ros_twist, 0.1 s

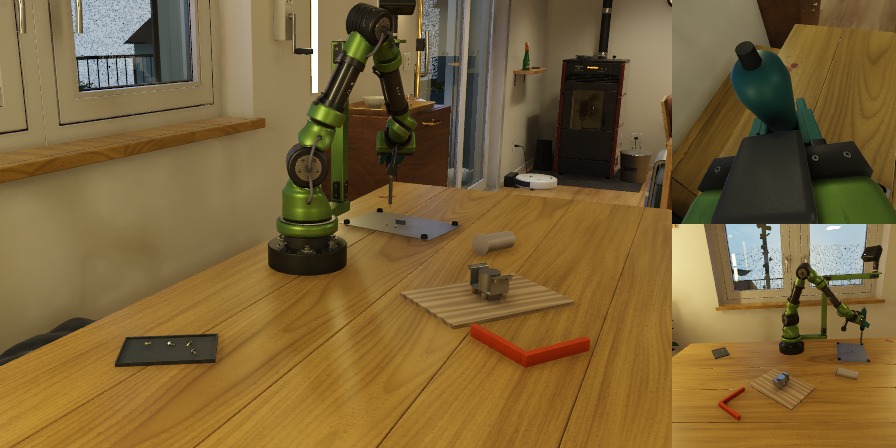R -1 463 920, -42 74 -53, 87 49 -1, 35. Camera 716 -1305 1244, -43 87 -26, 90 45 1

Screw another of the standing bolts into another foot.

twist: {linear: {x: -0.088, y: 0.051, z: -0.007}, angular: {x: 0.00, y: 0.00, z: 0.00}}
gripper: {position: 0.000}
